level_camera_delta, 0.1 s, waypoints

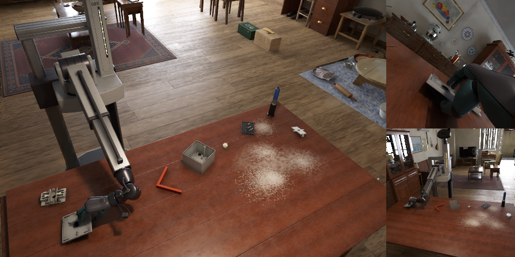R -420 1111 652, -55 82 -17, -78 -57 -25, 38, tips 15 21 122, 24 74 123, 6 74 123, -9 31 79, -18 32 70. Base. Camera 1919, 2 66 75, 100 -3 0

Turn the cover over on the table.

R489486496502500493495t500503499i500499500m500497500r500500500l500500501 B500500500
